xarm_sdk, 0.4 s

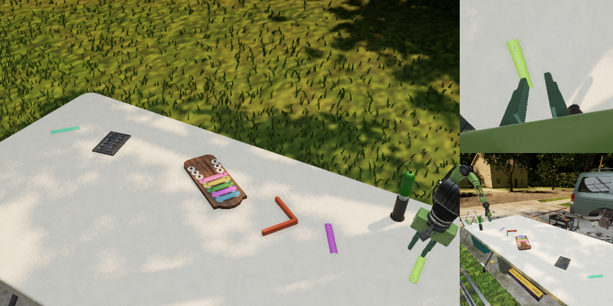R 908 111 52, 20 -6 -98, 84 -50 20, 30. Base. Camera 1461 1093 1123, 1 -81 -59, -100 -1 1
arm.set_servo_cartesian([907.6, 111.0, 52.0, 168.3, -2.6, 59.9])
arm.set_gripper_position(246)
base.move(0.0, 0.0, 0.0)

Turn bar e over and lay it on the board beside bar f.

arm.set_servo_cartesian([900.6, 112.9, 46.1, 168.7, -12.5, 60.8])
arm.set_gripper_position(249)
